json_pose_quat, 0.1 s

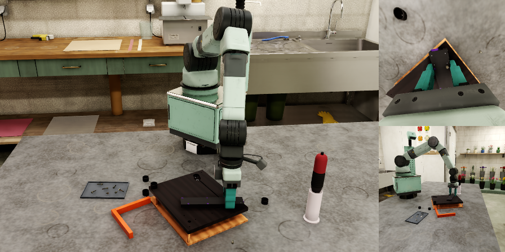R 355 355 66, 0 0 -100, 77 64 -1, 41. Camera 1141 840 712, -71 -58 -40, -63 78 0
{"arm": {"position": [0.355, 0.355, 0.066], "rotation": [0.001, -0.426, -0.905, 0.003], "gripper": 0.041}}

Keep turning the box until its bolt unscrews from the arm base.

{"arm": {"position": [0.357, 0.354, 0.066], "rotation": [0.000, -0.354, -0.935, 0.003], "gripper": 0.031}}
